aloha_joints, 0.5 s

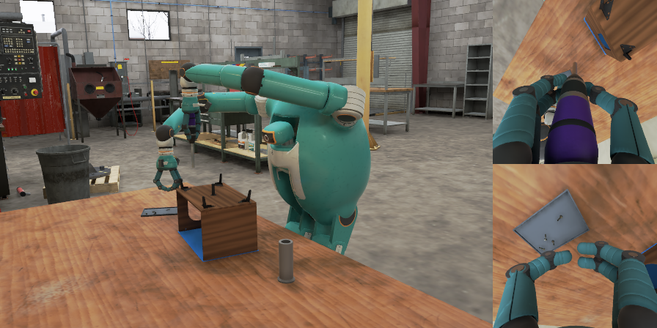R joints 72 76 -79 97 -86 62 90, 467 -327 855, 6 13 -99, -58 81 7, 7, tips 0 -13 129, 12 11 130, -12 11 131. L joints 120 3 -73 52 -74 93 115, 407 -203 1091, 1 -4 -100, 77 64 -1, 21, tips 0 19 144, 12 -19 146, -12 -17 146. Torso joints 484. Base. Camera 1099 1338 1319, -51 -84 -20, -85 52 -3
[2.093, 0.049, -1.281, 0.903, -1.290, 1.619, 2.006, 0.16, 0.000, 0.019, 0.144, 0.012, -0.019, 0.146, -0.012, -0.017, 0.146, 1.256, 1.322, -1.386, 1.695, -1.508, 1.090, 1.571, 0.05, 0.000, -0.013, 0.129, 0.012, 0.011, 0.130, -0.012, 0.011, 0.131, 0.484, 0.000, 0.000, 0.000]

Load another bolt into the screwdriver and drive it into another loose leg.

[2.094, 0.049, -1.281, 0.902, -1.290, 1.620, 2.005, 0.05, 0.000, -0.010, 0.129, 0.012, 0.006, 0.135, -0.012, 0.004, 0.136, 1.237, 1.318, -1.367, 1.700, -1.559, 1.114, 0.727, 0.06, 0.000, -0.013, 0.129, 0.012, 0.011, 0.131, -0.012, 0.011, 0.131, 0.484, 0.000, 0.000, 0.000]
